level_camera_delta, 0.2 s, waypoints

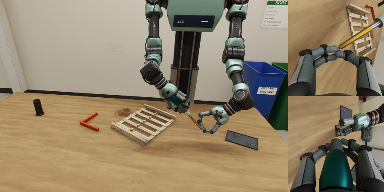R 187 422 754, 67 73 -13, 66 -66 -36, 21, tips 0 -20 145, 12 19 146, -12 16 146. L 279 524 746, -70 71 8, -45 -53 72, 0, tips 0 5 128, 12 -5 129, -12 -3 130. Base. Camera 605, 0 43 90, 100 -1 0

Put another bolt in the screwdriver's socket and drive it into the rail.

R500499500500500500486t500522491i500481492m500485494 L499499500500500500500t500499500i500501500m500502499 B500500500
